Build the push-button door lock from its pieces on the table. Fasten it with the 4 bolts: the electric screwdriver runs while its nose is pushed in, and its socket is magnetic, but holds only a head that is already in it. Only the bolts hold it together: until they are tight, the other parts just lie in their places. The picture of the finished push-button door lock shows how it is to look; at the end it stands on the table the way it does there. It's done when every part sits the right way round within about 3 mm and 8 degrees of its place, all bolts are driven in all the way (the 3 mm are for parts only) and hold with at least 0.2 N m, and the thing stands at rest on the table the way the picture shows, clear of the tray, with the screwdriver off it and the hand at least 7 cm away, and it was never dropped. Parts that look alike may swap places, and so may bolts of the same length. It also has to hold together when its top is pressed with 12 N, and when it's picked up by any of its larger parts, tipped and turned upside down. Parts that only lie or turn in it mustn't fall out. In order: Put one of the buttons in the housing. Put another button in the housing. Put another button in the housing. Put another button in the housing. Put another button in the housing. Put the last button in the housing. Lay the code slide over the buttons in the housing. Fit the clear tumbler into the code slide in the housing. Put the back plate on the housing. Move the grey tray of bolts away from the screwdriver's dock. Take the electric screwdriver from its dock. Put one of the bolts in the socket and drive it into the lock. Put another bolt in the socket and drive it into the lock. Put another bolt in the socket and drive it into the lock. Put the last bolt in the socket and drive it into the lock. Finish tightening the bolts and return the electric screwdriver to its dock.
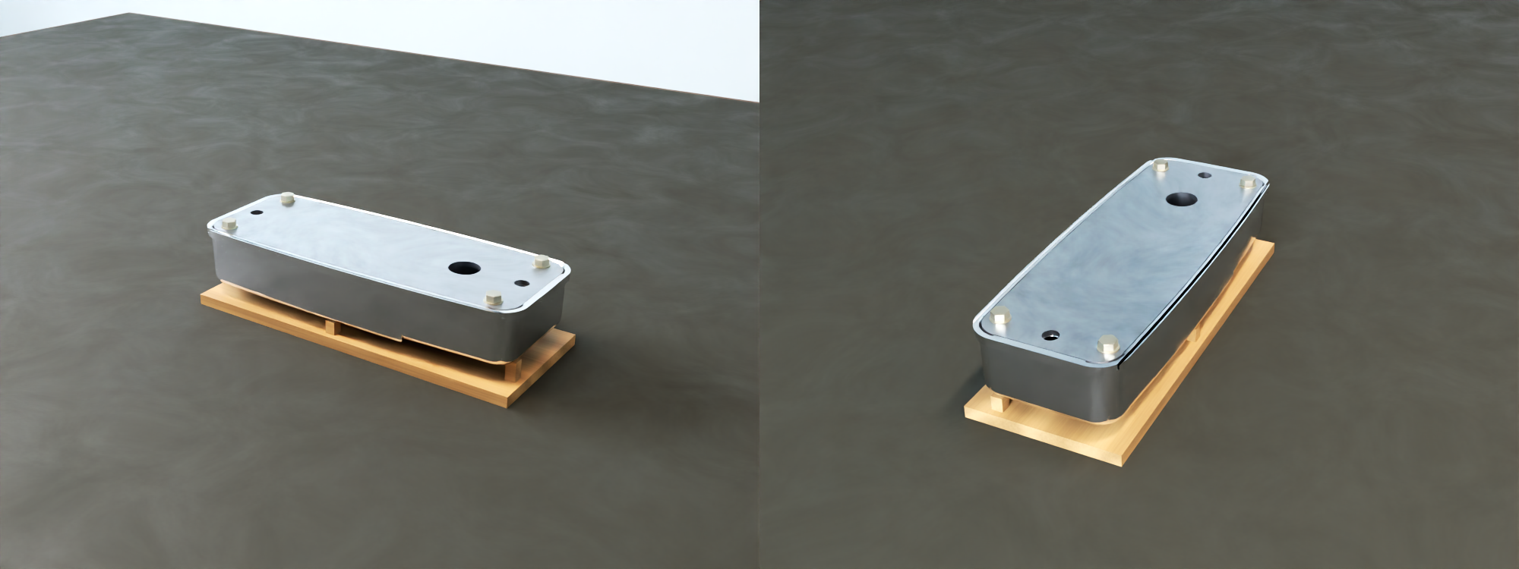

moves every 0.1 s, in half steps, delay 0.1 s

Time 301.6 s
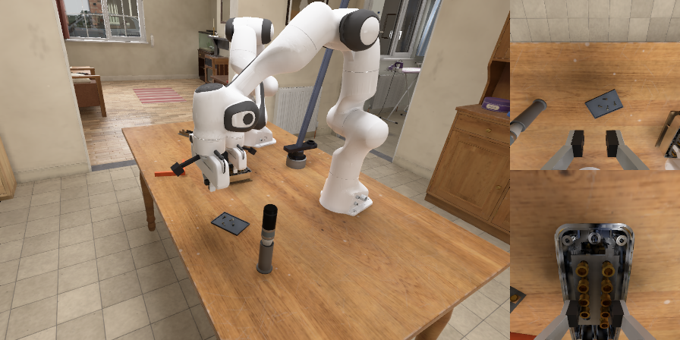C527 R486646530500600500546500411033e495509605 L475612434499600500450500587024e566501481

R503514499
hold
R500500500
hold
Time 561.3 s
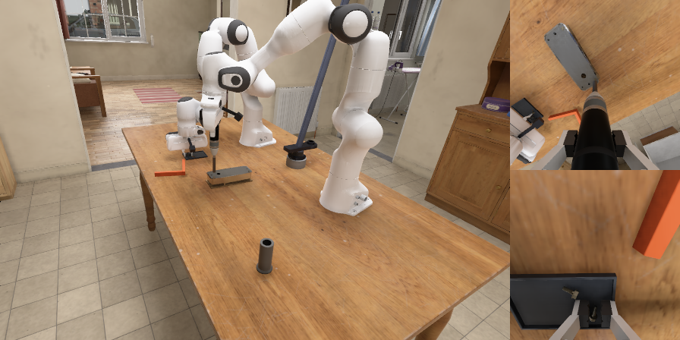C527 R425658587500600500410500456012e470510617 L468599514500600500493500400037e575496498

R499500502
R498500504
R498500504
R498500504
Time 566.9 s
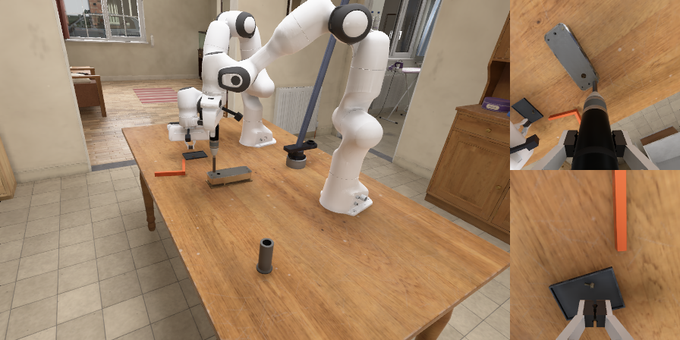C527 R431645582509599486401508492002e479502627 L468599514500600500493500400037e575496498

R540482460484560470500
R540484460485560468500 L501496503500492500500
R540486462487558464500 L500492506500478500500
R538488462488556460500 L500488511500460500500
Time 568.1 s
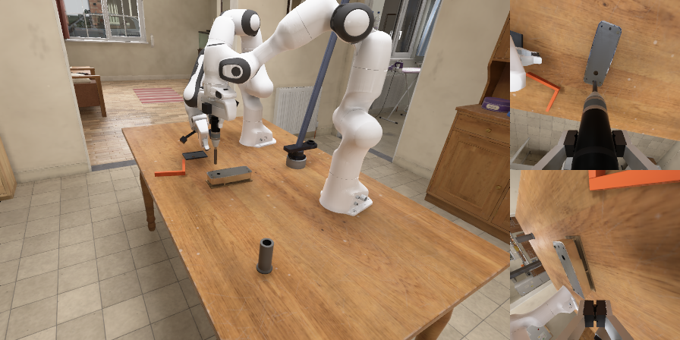C527 R455636559537570439493568573002e482501628 L469592522500600500575500433037e577496500

R527492472500538442500 L506470528498432499500
R526492474501534440500 L506470528498432499500
R524490478501532440500 L506468528500432500500
R523488481504528439500 L505468530500432500500
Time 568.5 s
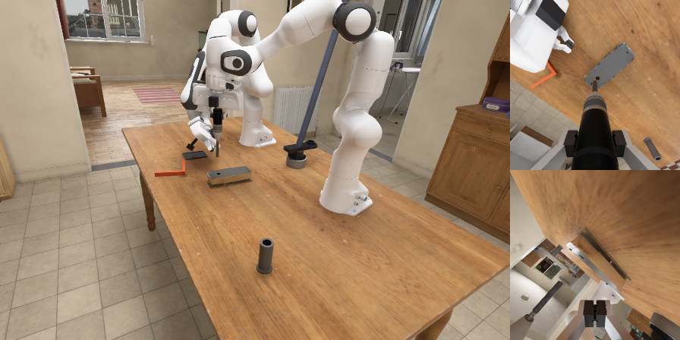C527 R461634553543553427543559568002e478502627 L470586527500600499598500479037e580495501

R521488481505526437500 L503468534500430500500
R518490482505524437500 L502472538500432500500
R518490484504520439500 L500478541500434500500
R514492486503516447500 L496488542500440500500
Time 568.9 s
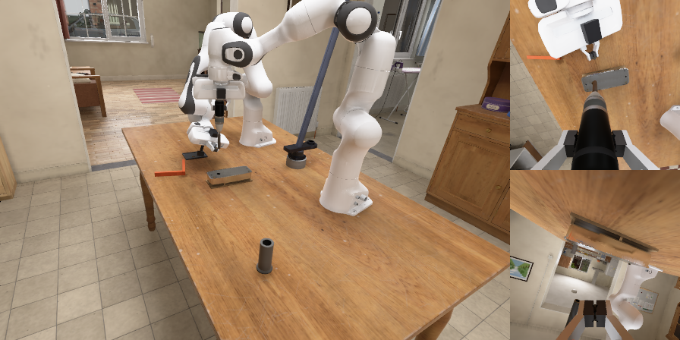C527 R466631548548535419577528557002e473505626 L471580535500600500595500531037e581495502

R511496489502512458500 L492498540500450500500
R508498492500506474500 L492508536500464500500
R503500497500502489500 L493514527500478500500
L496512516500490500500
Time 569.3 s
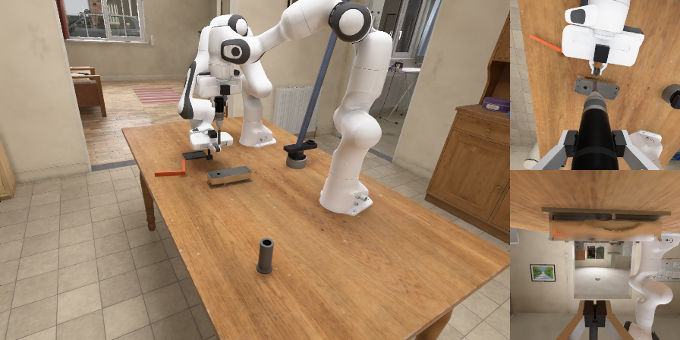C527 R468630546549521415587500550002e469508624 L469579543500600499576500565037e578496503

hold
L499498502
hold
L500498500500498500500
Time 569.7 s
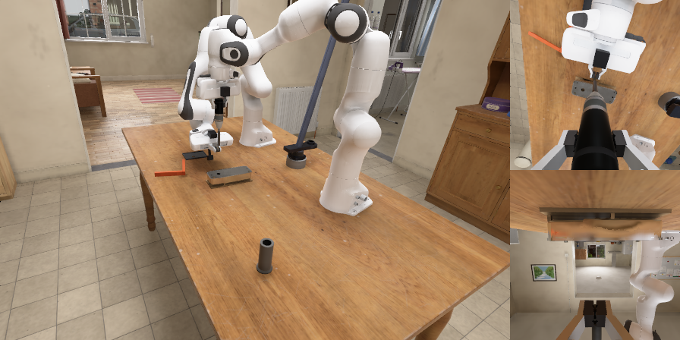C527 R468630546549521415587499550002e468508624 L469581545500600499573500568037e576496503

hold
hold
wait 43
L497502503
L492506508
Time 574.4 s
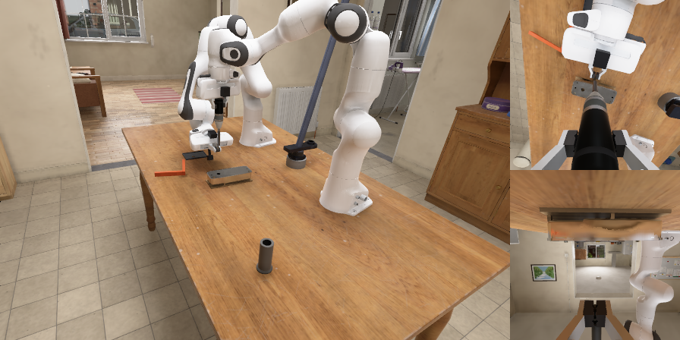C527 R468630546549521415587500550002e468508624 L469581545500600500573500569037e576496503

L492508508
R500498500 L497508503
L500508500
L500508500
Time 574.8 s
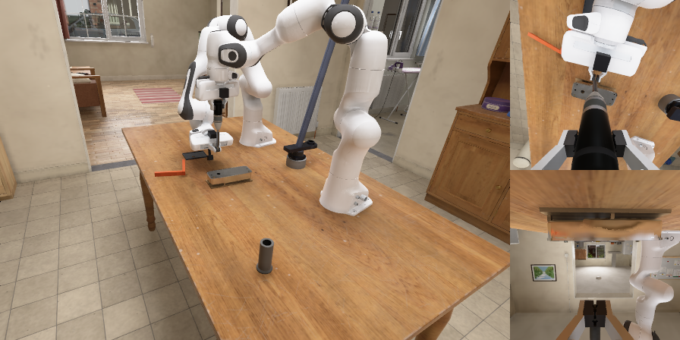C527 R468630546549521415587500550002e469508624 L468583546501600499573500569037e574497503

L500508500
L500508500
L500506500
L500508500
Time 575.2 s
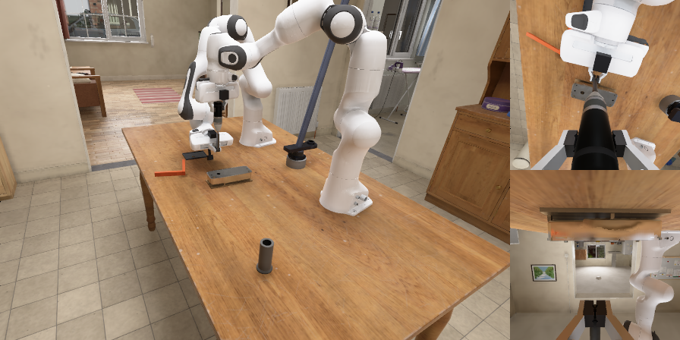C527 R468630546549521415587499550002e468508624 L468585546501600500573500569037e573497503

L500508500
hold
hold
hold
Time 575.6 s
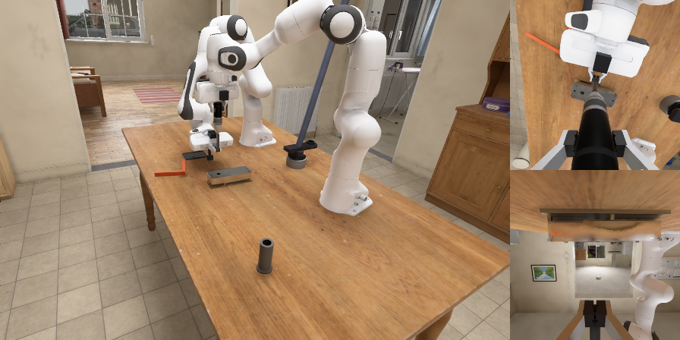C527 R468630546549521415587499550003e468508624 L468585546501600499573500569037e573497503

L501502498
L501498498
L500498500
L500500500
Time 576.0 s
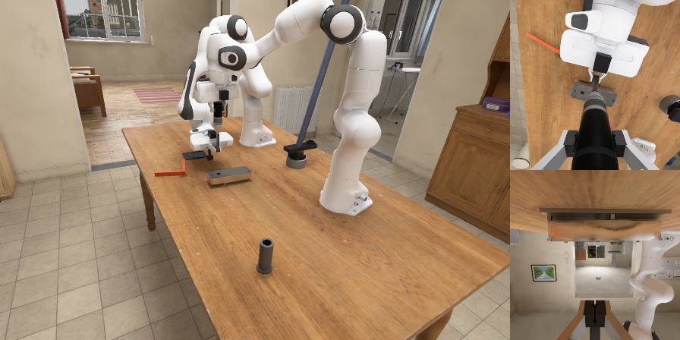C527 R468630546549521415587500550002e468508624 L468585546501600500573500569037e573497503

hold
hold
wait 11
R500500500500500500514 L502498501
R500500500500500500508
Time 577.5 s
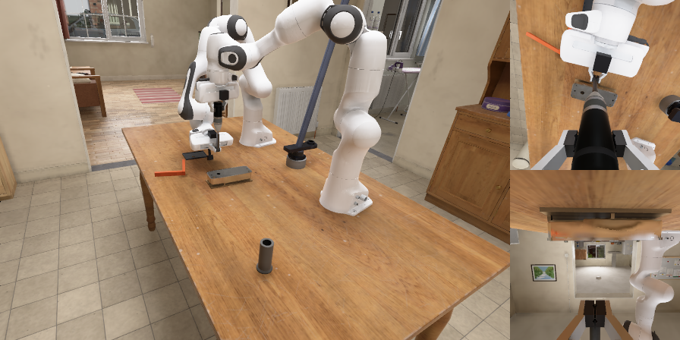C527 R468630546549521415587500550002e469508624 L468585546501600500573500569037e573497503

hold
hold
L498496499
hold
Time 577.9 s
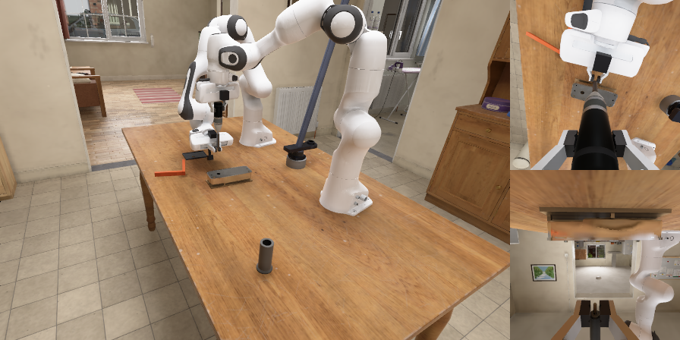C527 R468630546549521415587500550009e469508624 L468585546500600499573500569037e573497503

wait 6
L500496500
L500492500
L499488502
L499486502
L500486500
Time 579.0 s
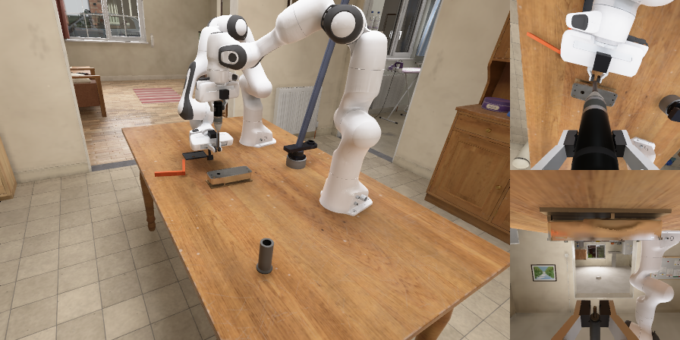C527 R468630546549521415587500550009e468508624 L468584546500600500573500569037e574497503

L500486500
L500488500
hold
hold
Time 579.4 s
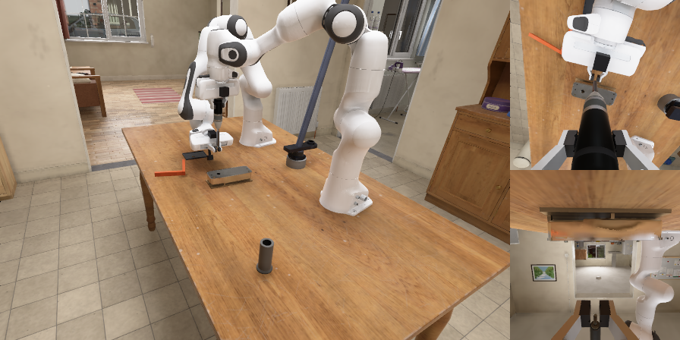C527 R468630546549521415587500550009e468508624 L468582546500600500573500569037e574497503

hold
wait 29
R497502507499500502500 L499494493500498500500
R493506517498498506500 L496488483500494500500
R488508523498496514500 L490490468500492500500
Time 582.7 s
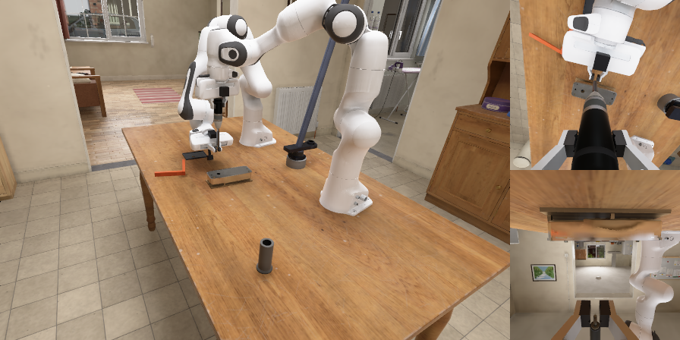C527 R468630546549521415587500550009e468508624 L468581546501600499572500569037e575497503

R485508526496492526500 L485502453500490500500
R485506526494488541500 L482524440500488500500
R484508524491484553500 L482546434500488500500
R487506521490478561500 L485560442500490500500
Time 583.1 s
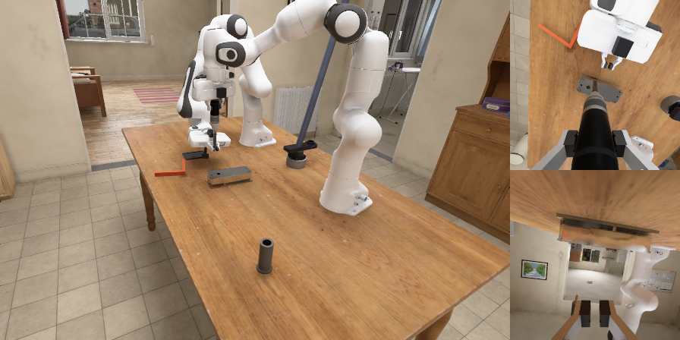C527 R465632552549527417582518554009e470506626 L465582537500600500567500574037e574497502

R486504522491476563500 L489564454499490502500
R484502524493474564500 L493554471499492502500
R481504525493472564500 L496542483
R478506526492468562500 L499522493500498500500
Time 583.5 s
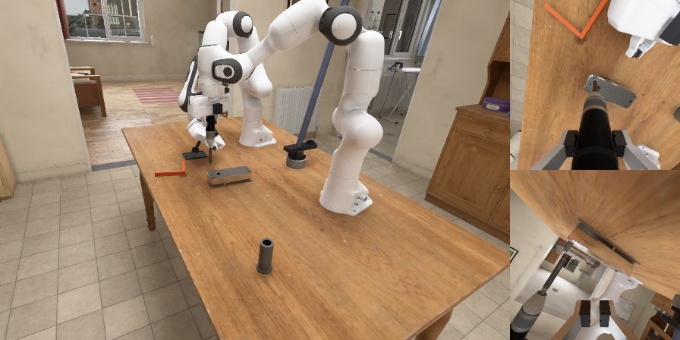C527 R462633557546543423554555563009e476503629 L462596526500600499561500579037e569498500

R478506526492466560500
R477504523495462559500
R476504520495460559500
R474506520496458557500
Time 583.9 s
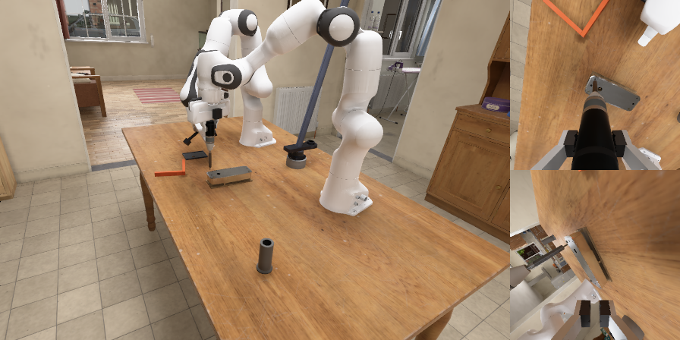C527 R457634562542559431506574567009e481500631 L462599525500600500561500580037e568499499

R474506522497456555500
R472506521498454551500
R469506522499454549504
R468508524500452548500
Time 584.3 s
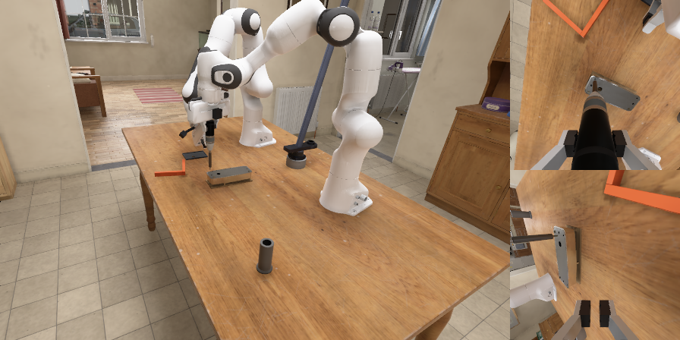C527 R451635567536573442455568557009e483499632 L462599525500600499561500579037e568499499

R468508524502448548500
R470510524503446545500
R473512523504446543500
R475514524505444539500
